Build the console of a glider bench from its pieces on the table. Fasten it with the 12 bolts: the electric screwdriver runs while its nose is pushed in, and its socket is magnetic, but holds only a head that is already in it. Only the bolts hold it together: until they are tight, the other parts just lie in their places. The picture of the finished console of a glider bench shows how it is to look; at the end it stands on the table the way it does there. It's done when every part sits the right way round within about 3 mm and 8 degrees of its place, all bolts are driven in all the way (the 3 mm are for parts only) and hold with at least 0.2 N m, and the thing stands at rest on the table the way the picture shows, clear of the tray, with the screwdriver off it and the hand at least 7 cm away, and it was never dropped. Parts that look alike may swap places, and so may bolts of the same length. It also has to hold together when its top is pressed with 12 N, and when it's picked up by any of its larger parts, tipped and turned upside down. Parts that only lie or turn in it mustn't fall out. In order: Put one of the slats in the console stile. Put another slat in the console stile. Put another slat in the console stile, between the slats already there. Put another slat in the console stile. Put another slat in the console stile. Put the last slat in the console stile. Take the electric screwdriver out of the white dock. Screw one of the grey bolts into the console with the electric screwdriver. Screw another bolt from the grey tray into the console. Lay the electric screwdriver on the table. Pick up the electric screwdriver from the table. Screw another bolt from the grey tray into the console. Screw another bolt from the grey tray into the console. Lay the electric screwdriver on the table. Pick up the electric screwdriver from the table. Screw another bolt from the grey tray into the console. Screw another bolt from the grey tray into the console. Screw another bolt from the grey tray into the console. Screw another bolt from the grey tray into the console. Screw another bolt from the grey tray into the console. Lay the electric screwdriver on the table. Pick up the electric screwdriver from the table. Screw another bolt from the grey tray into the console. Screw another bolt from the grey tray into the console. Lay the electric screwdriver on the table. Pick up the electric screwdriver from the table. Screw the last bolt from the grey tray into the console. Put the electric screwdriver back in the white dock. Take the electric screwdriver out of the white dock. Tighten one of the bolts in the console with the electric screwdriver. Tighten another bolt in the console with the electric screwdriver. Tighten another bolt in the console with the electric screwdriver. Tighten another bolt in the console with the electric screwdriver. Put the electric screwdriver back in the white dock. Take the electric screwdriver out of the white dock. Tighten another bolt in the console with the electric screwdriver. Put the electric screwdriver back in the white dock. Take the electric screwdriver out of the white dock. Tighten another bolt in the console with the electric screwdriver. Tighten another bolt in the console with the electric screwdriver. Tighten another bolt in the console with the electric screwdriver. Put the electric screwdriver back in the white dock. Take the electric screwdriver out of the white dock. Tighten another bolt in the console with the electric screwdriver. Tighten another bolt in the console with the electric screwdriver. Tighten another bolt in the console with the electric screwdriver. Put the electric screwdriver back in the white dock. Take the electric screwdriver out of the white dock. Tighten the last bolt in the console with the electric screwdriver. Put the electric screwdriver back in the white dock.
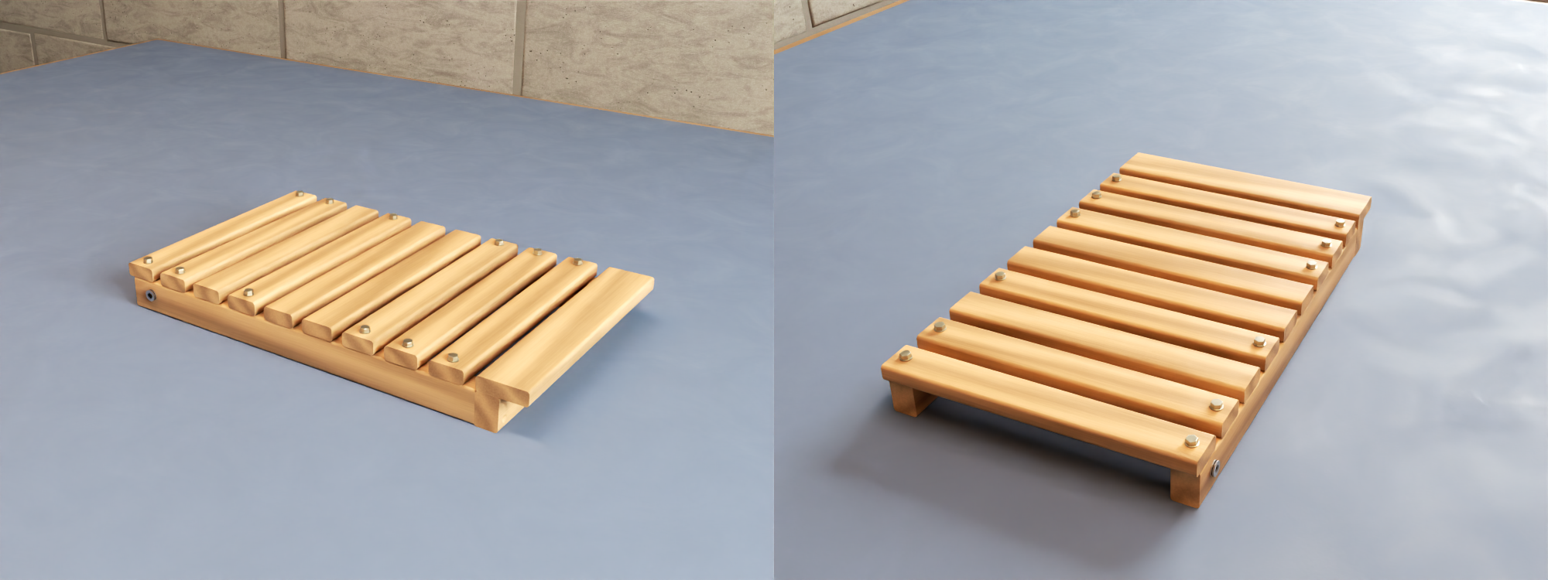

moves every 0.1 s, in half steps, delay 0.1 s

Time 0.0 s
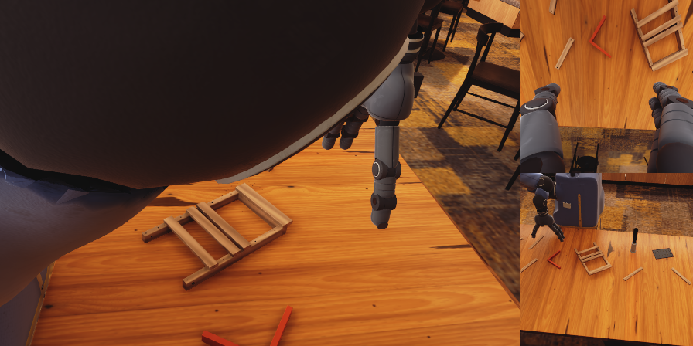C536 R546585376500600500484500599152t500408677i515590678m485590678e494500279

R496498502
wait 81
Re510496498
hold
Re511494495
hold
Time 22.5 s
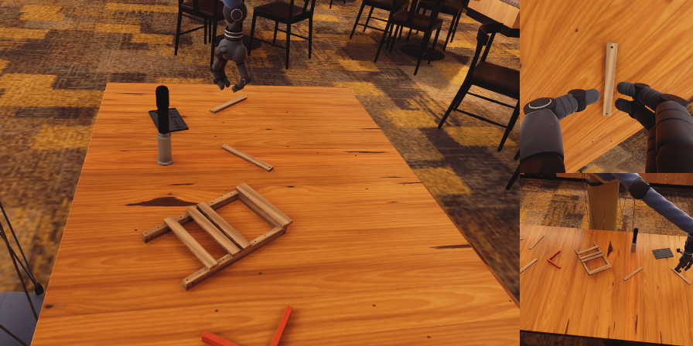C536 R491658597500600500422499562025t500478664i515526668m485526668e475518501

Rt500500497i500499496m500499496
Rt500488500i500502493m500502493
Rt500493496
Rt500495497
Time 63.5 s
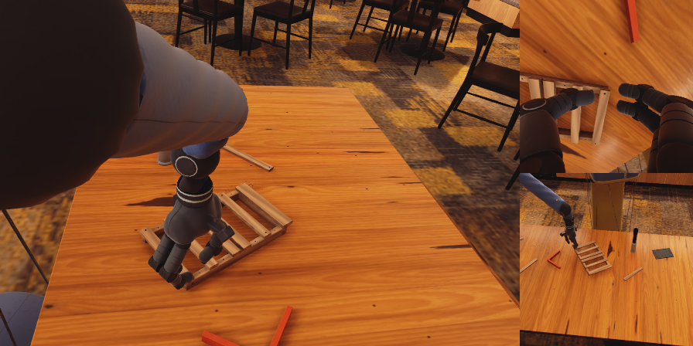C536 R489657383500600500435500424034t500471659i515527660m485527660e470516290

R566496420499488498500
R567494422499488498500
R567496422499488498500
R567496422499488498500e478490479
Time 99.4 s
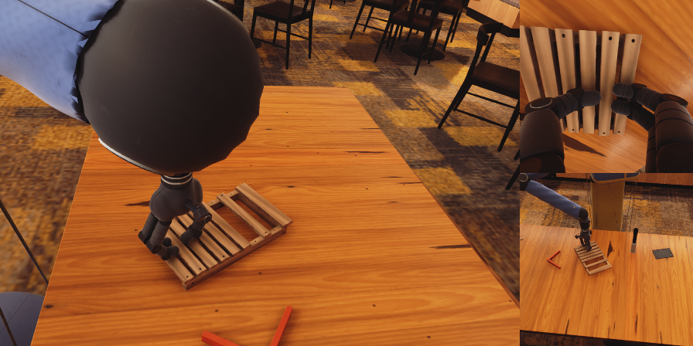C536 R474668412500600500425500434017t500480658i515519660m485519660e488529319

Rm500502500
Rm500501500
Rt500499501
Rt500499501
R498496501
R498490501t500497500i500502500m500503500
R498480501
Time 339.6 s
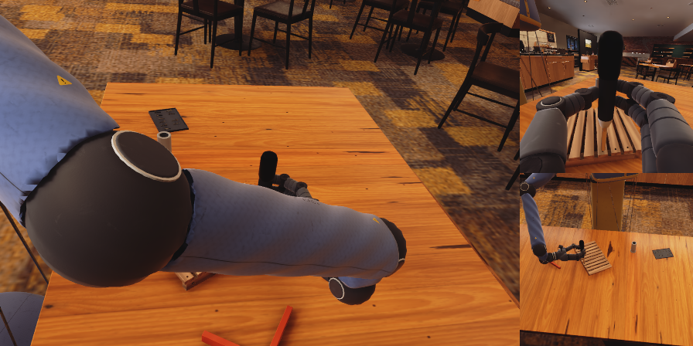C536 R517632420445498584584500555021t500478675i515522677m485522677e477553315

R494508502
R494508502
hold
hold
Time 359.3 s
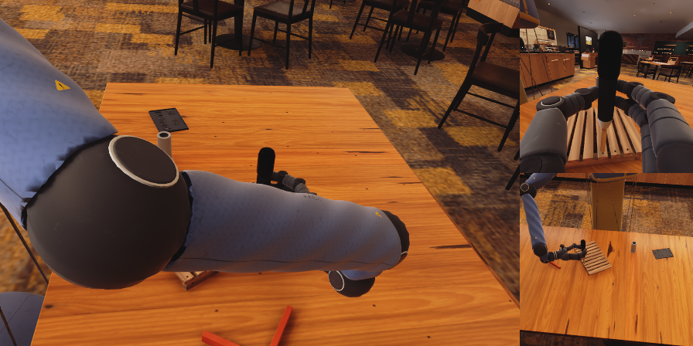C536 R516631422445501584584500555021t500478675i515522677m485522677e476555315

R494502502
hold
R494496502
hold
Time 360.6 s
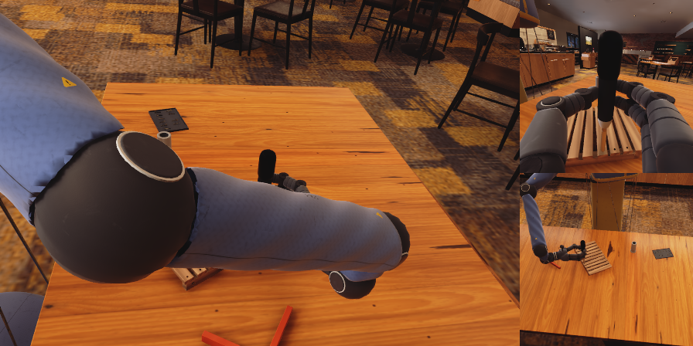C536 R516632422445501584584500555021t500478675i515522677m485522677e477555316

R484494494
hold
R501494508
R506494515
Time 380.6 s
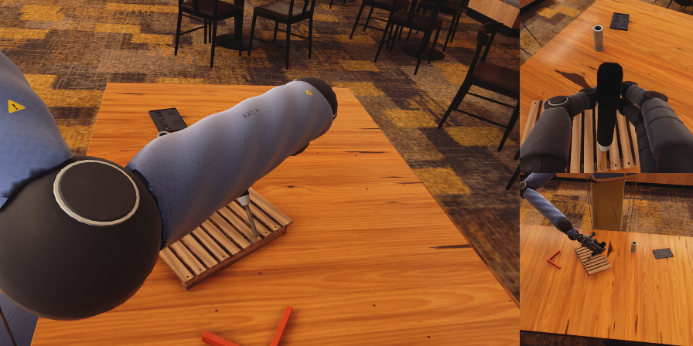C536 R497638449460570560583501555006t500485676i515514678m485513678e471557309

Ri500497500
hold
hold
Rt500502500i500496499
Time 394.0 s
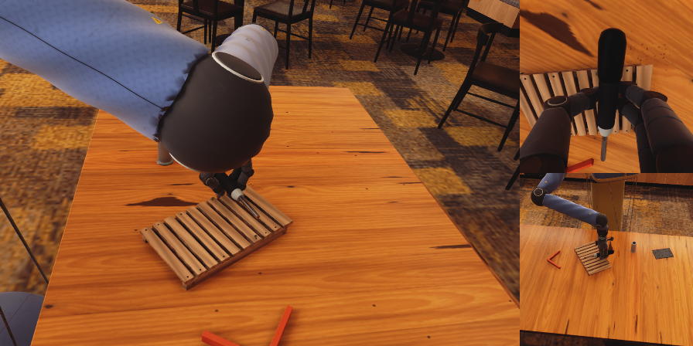C536 R496656451500600499584500555005t500485676i515513678m485512678e493548347

R498460512500498500500e518448512
R502470525500496500500e520454526
R508482538500496500500t500501499i500499499e522458541
R509490546500496500500i500499500m500499500e521464550
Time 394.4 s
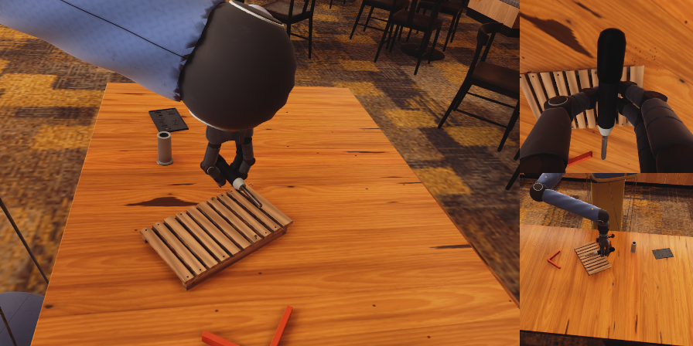C536 R497649455500600500582500557005t500485677i515513678m485513678e499534354

R510492548500494500500e518464553
R509494546500494500500t500501500i500499500e516464554
R509494546500494500500i500499500m500499499e515466555
R509496546500494500500
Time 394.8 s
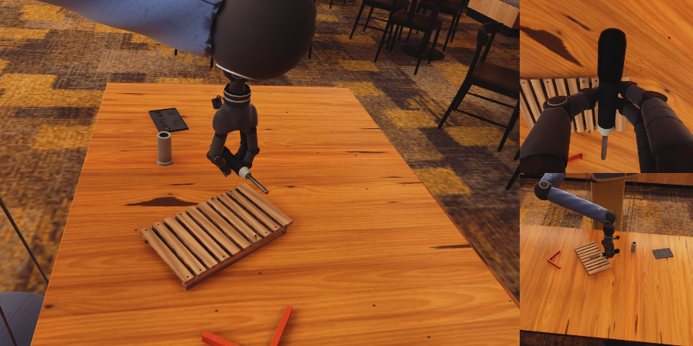C536 R499649464500600500580500559006t500485676i515513678m485513679e502528363

R510494548500494500500
R510494548500496500500
R510494548502496499500e504498544
R508494549502494499500i500499500
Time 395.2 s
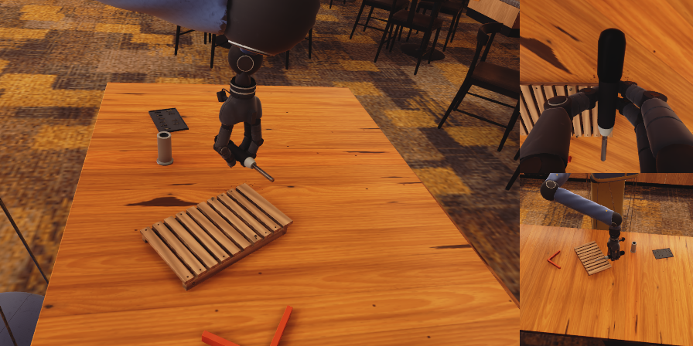C536 R502649474499600499578501563007t500484677i515514679m485513678e504526374

R508494549501494497500
R507494547499494498500
R508494544500494500500t500501500i500499499
R509496546
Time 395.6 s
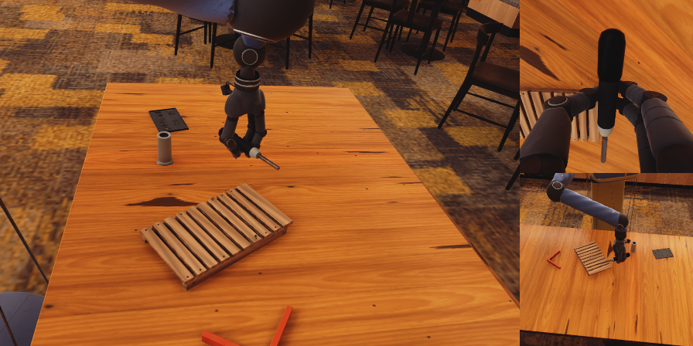C536 R504649485500600499575501566007t500484677i515514679m485513678e504526384

R507500547502496499500
R506508545499494498500t500501499
R505518537499494498500
R504530524e495516528
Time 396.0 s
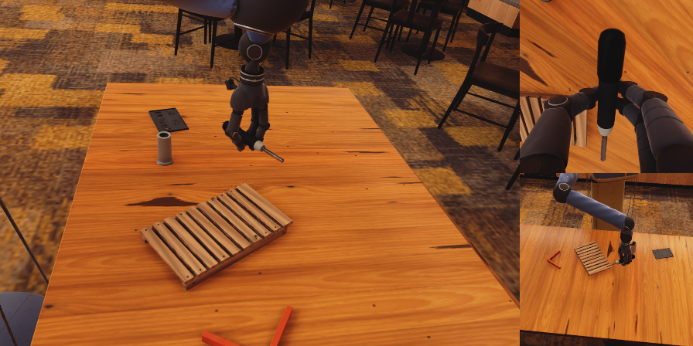C536 R507650495499600499572501569007t500484677i515514678m485513678e504527394

R503538512
R500540504
R498542501
R496540500t500502499
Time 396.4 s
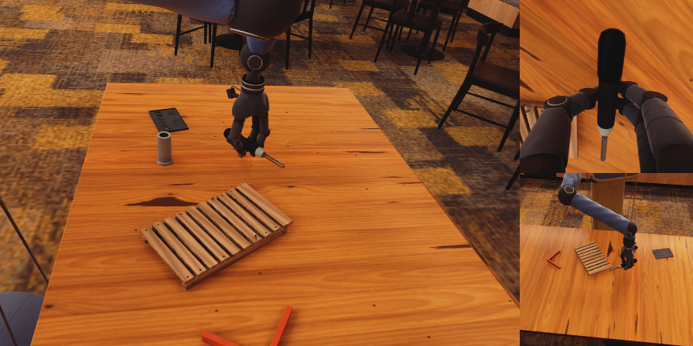C536 R508659498500600499572501570007t500484677i515514678m485513678e502532399

R496536500
R496526502e496514506
R497520499i500498499
R500514500m500498499
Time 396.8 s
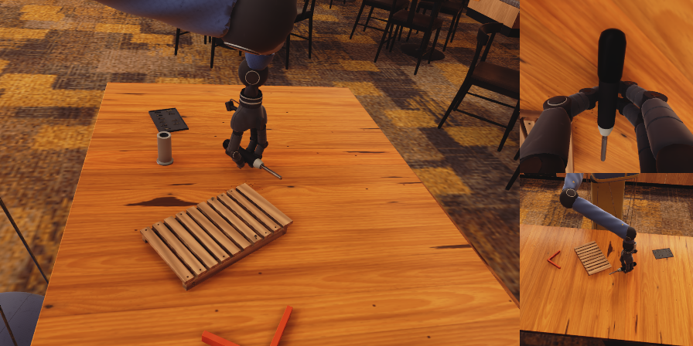C536 R508668498500600499572501570007t500484676i515514678m485513678e501537401

R497514499
Rt500501500i500499500m500499500
R496498502t500499500i500501500m500501500
Rt500498500i500503500m500503500
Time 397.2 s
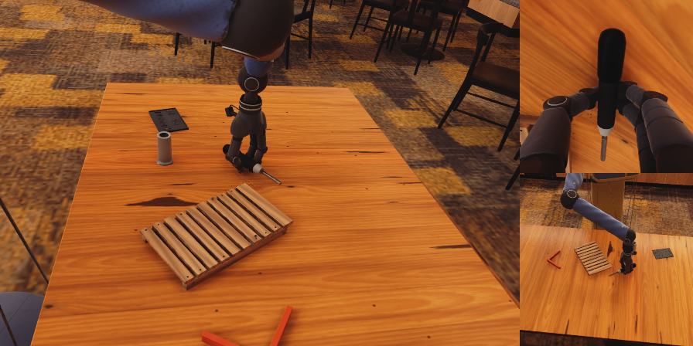C536 R508671498500600499572500570007t500484677i515514678m485513678e500539401

Rt500497500i500504500m500504500
R498496501m500503500
Rt500498500
hold
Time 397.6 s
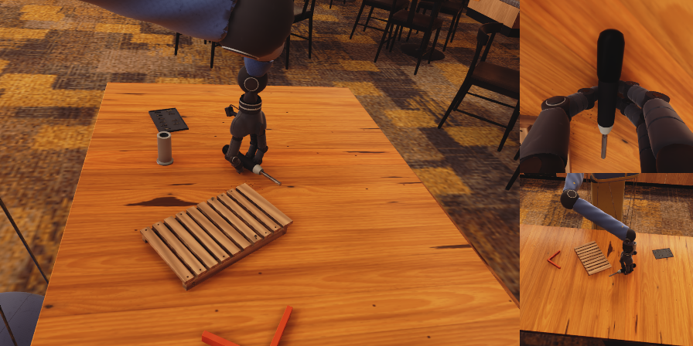C536 R508671498500600499572500570013t500482677i515517678m485516678e500539401

Rt500496500i500505500m500504500
Rt500495500m500505500
Rm500505500
Ri500502500
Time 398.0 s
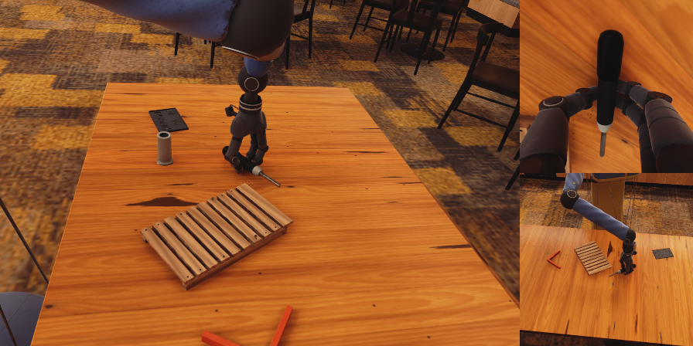C536 R508671498500600499572500570020t500478677i515521678m485520678e500539401

Rt500496500i500504500m500505500
Rt500497499m500504499
Rt500494499i500507499m500507499
Rt500498500i500503500m500503500
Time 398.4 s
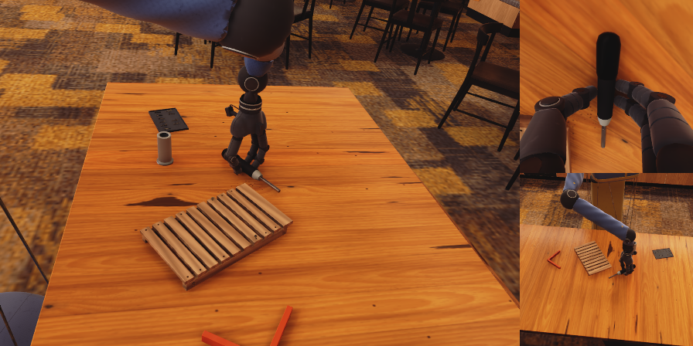C536 R508671498500600499572500570029t500473677i515525678m485525678e500539401

Rt500496500i500505500m500504500
Rt500495500i500506500m500506500
Rt500495500m500505500
hold
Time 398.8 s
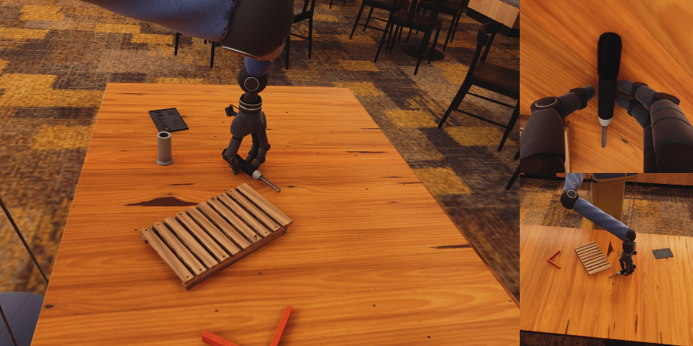C536 R508671498500600499572500570042t500467676i515531678m485531678e500539401

hold
hold
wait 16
R498498501503500501500
R499500498506498504500
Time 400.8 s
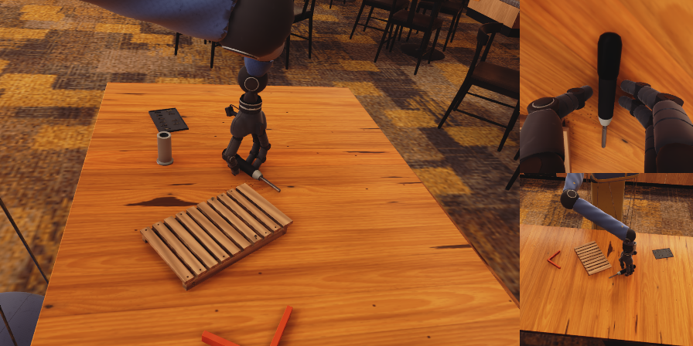C536 R508671498500600500572500570046t500465676i515534678m485533678e500539401

R501502497
hold
R498500501501500502500
Rm500501501
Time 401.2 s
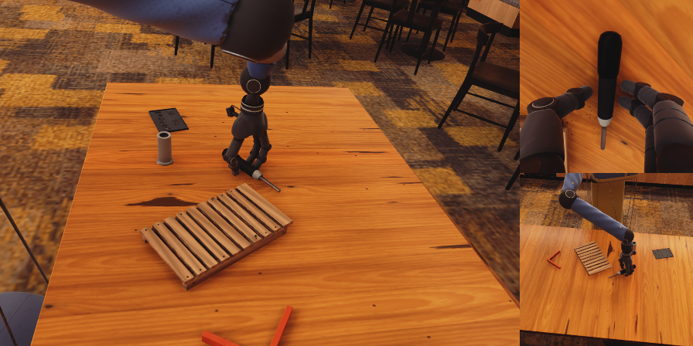C536 R508671498498600502571500571046t500465676i515534678m485533677e501539399

hold
Rm500502501
Rt500503500i500497500m500498501
Rt500505500i500496500m500496500
Ri500496500
R496500500t500504500i500496500m500495500
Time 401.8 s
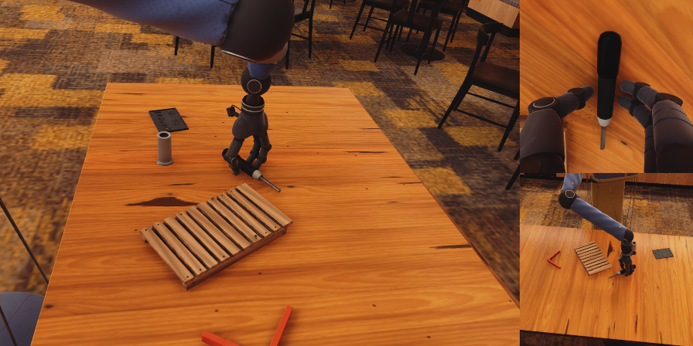C536 R508671498498600503571500571041t500468676i515531678m485532678e501539398

Rt500504500i500496500
Rt500504500i500496500
Rt500504500i500496500m500495500
Rt500504500i500496500m500495500
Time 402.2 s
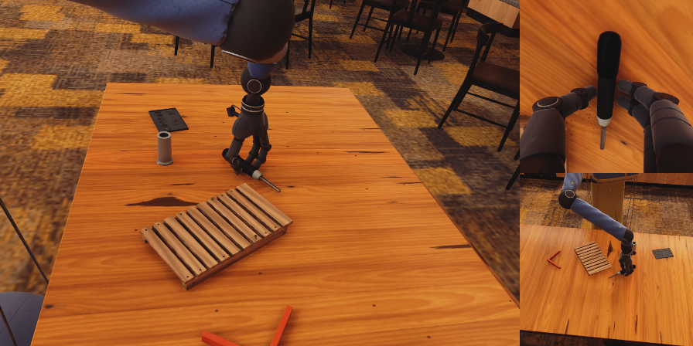C536 R508671498498600503571500571033t500473676i515527678m485530678e501539398

Rt500504500i500496500m500495500
Rt500499500i500496500m500494500
Ri500501500
Ri500501500m500494500
R496500500m500494500
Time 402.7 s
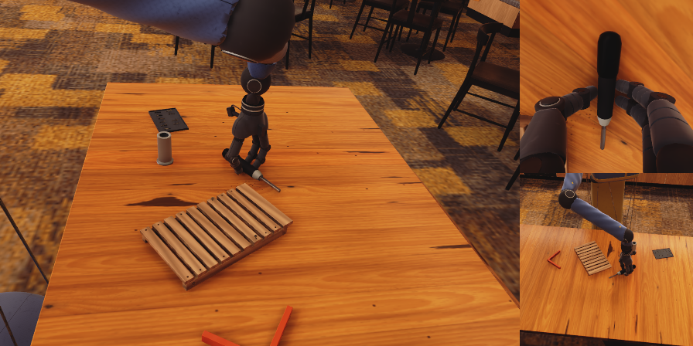C536 R508671498498600503571500571030t500473677i515524678m485526679e501539398

Rm500494499
Rm500493499
R496498500m500497499
Rt500508498i500494499m500493498
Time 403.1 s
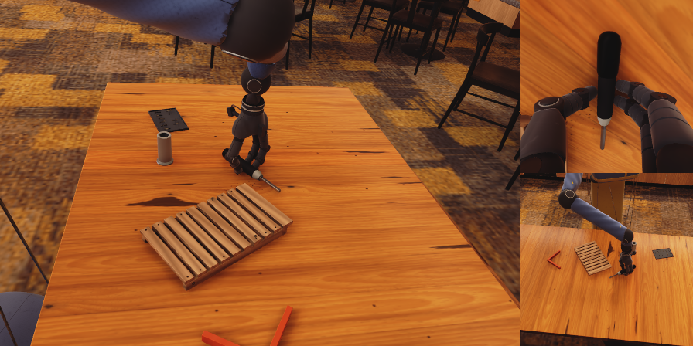C536 R508671498498600503571500571028t500473677i515525678m485523679e501539398

Rt500516494i500488496m500487495
Rt500523491i500482494m500481493
hold
Ri500483494m500480493
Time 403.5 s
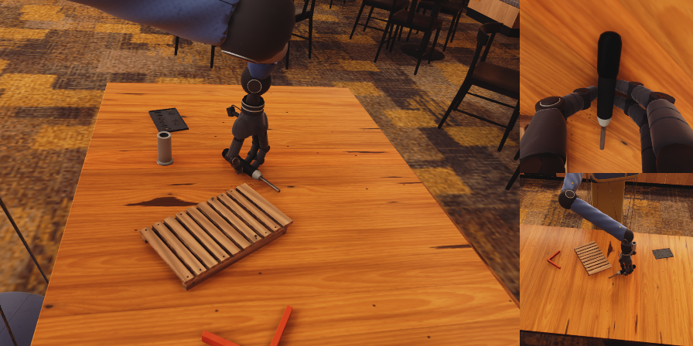C536 R508671498498600502571500571023t500476676i515522678m485522678e501539398

hold
R496494502
R496492502
R498486501
R500478500
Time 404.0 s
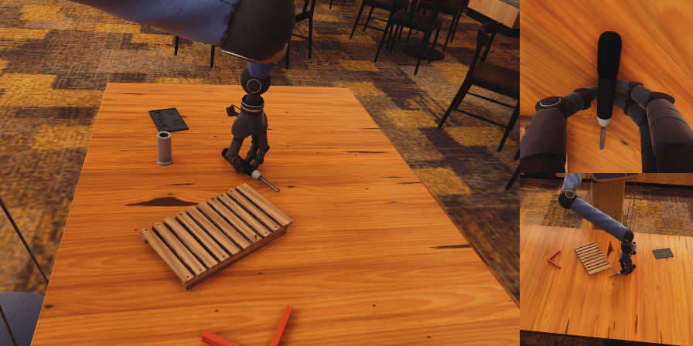C536 R508670498497600502571500571023t500476676i515522678m485522678e501539398

R498468501
R498464501
R498462501
R497464499e504480500
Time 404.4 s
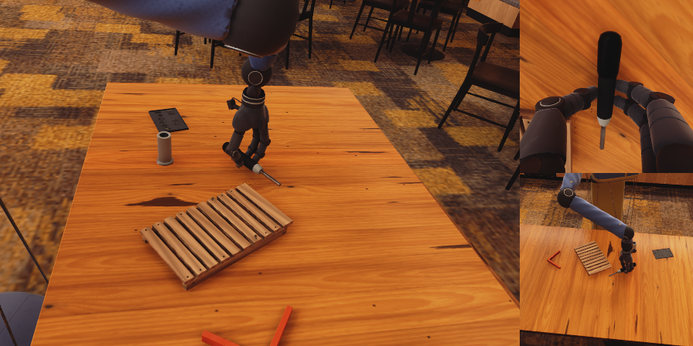C536 R508665498498600503571500571023t500476676i515522678m485522678e501536397

R498470501
R498478501
hold
hold
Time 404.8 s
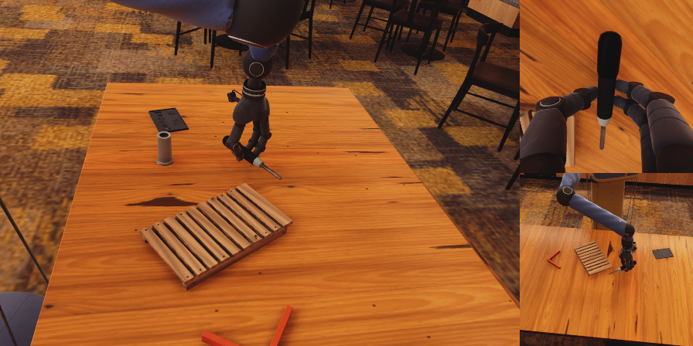C536 R508660498497600503571500570023t500476676i515522678m485522678e502533396

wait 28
Rt500520492
hold
hold
hold
hold
hold
hold
hold
hold
R496484502
R494464502m500480492
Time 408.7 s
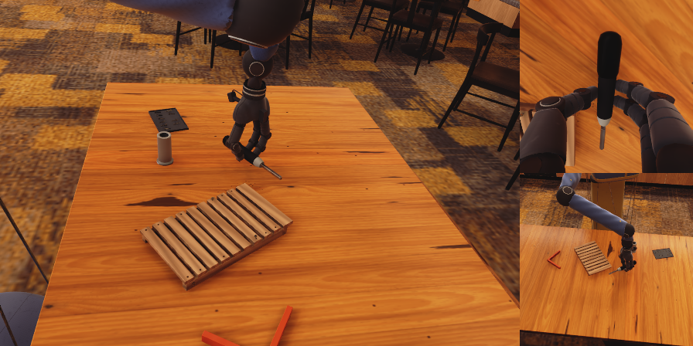C536 R508660498497600502571500571023t500476676i515522678m485522678e502533396

R485440506500496500500
R468422516502490504500
R445424530503482507500e505466513
R424446541504474509500
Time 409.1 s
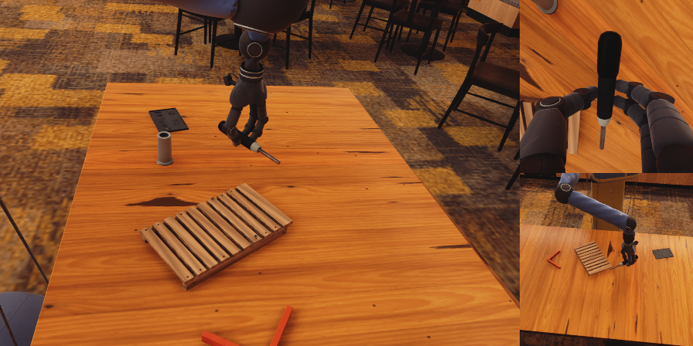C536 R503647500496600504567500574023t500476676i515522678m485522678e503528395

R410468549504470509500
R409478552505472511500e494504542
R408482550507472512500
R411482547507470512500
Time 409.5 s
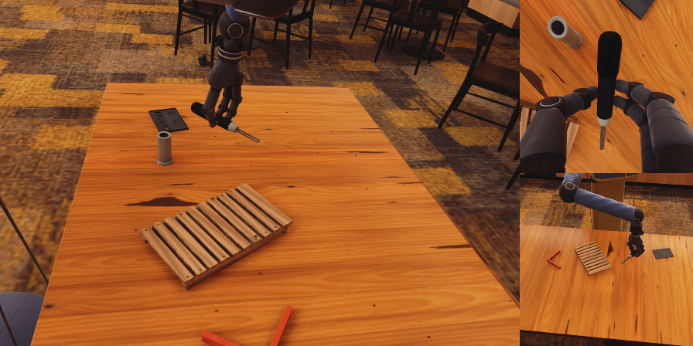C536 R484640511488599506550501587023t500476676i515522678m485522678e503525402

R413482546508472509500e493506540
R415482545508474509500
R415484545508474509500
R414484543510474509500
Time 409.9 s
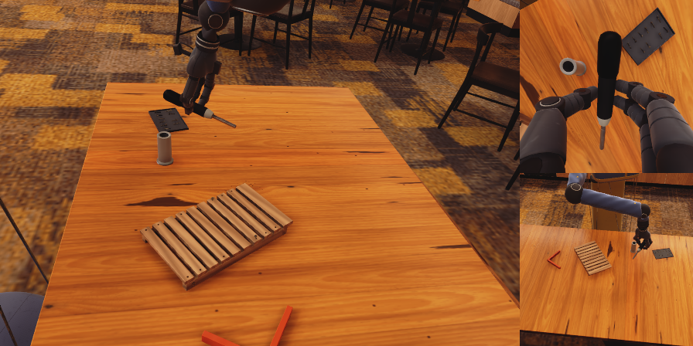C536 R466638521479597508530498595023t500476676i515522678m485521678e502526410

R416484542510474509500e490508537
R420486541510474509500
R420488543510476509500
R420490541510476509500
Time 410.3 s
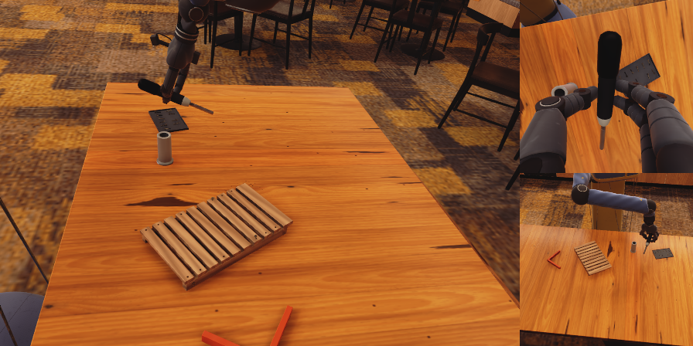C536 R445635532470595511509492599023t500476676i515522678m485521678e498529421

R422488542512476508500e486512539
R424488541512478508500
R423488539512478508500
R425490538514478507500
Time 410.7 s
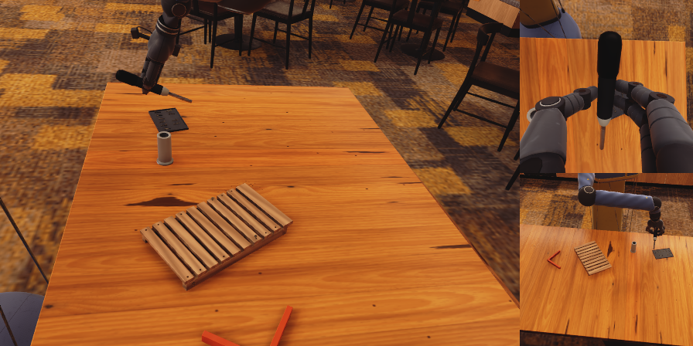C536 R430633540464592512494484599023t500476676i515522678m485521678e496531428

R425496538513478505500e483514538
R427506538513478505500
R433524537511480506500
R446552527509484505500
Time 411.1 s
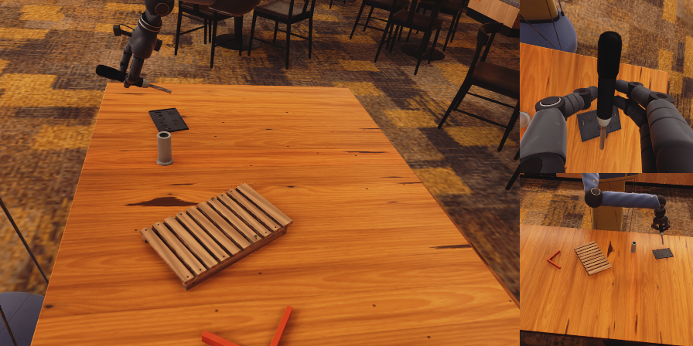C536 R414634548458589515478474594023t500476676i515522678m485521678e492535437

R457574521509490505500e476552519
R469582515508492503500
R483572512
R497552508
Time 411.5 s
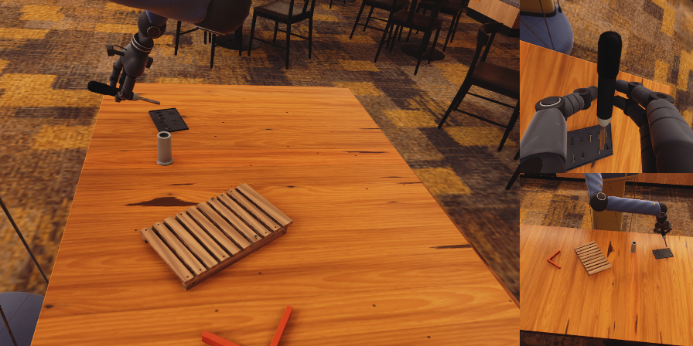C536 R406653553453587515471469590023t500476676i515522678m485521678e485548443

R504530505502500499500
Ri500483493
R500498500
hold
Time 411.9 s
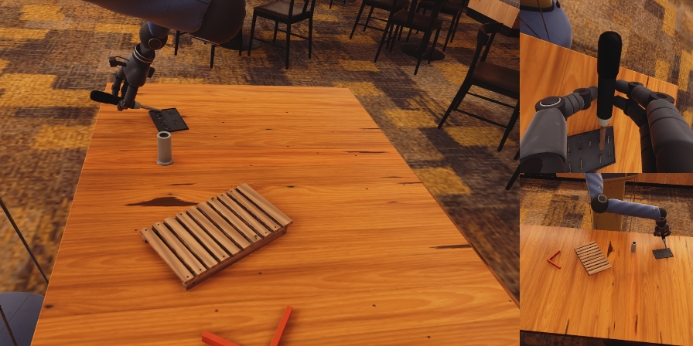C536 R407657554453587516470468590023t500476676i515522677m485521678e484550443

hold
Ri500483494
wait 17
Rt500520493
hold
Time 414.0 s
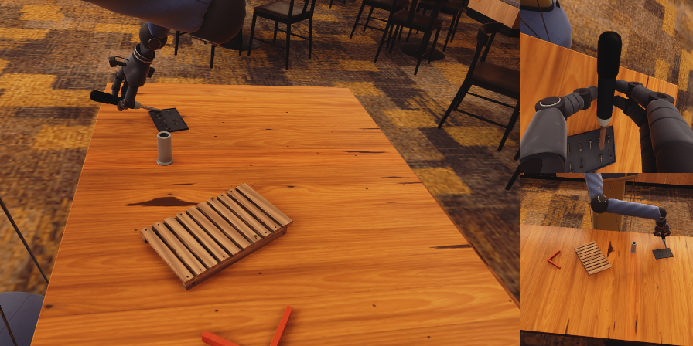C536 R407657554454587516470468590023t500476676i515522677m485521678e484550443

hold
Rt500521492i500484494
Rm500482493
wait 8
R509500507
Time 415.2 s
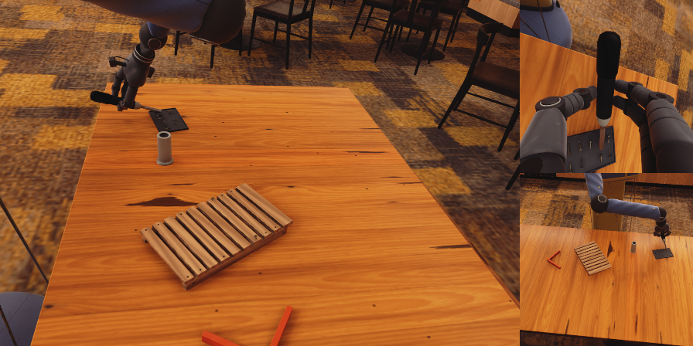C536 R407657554454587516470468590023t500475676i515521677m485520678e484550443

R520504511498500501500t500522491
R523506512
R517508510
R510504504
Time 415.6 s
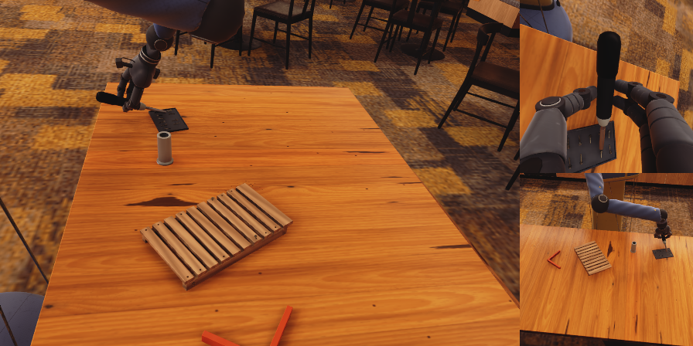C536 R411659556453587515471468590023t500475676i515521677m485520678e483550445

hold
R498496501502500499500
hold
R498496501
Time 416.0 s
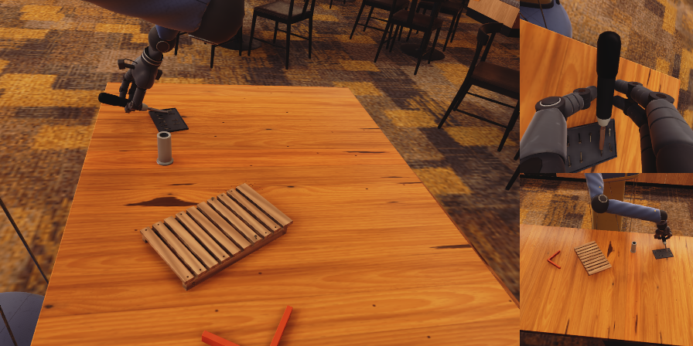C536 R412659556453587516471468590023t500475676i515521677m485520678e483550444

Re498492505
hold
R501496502
R508500503
